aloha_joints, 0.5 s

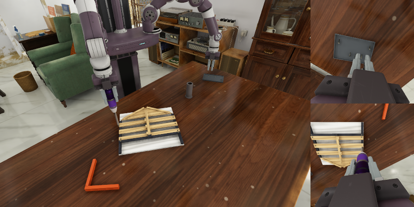R joints 8 40 18 75 0 45 0, 541 -258 996, 3 0 -100, -15 -99 0, 35. L joints 55 47 42 64 19 31 -120, 334 516 836, 12 -12 -98, -73 -69 0, 14. Torso joints 783. Base. Camera 1147 -329 1423, -71 33 -63, 46 89 -5
[0.964, 0.821, 0.729, 1.117, 0.340, 0.538, -2.087, 0.15, 0.147, 0.698, 0.322, 1.307, -0.003, 0.781, 0.000, 0.37, 0.783, 0.000, 0.000, 0.000]

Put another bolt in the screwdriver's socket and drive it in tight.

[0.968, 0.869, 0.727, 1.085, 0.346, 0.527, -2.095, 0.15, 0.144, 0.714, 0.335, 1.307, -0.003, 0.752, 0.003, 0.00, 0.783, 0.000, 0.000, -0.001]
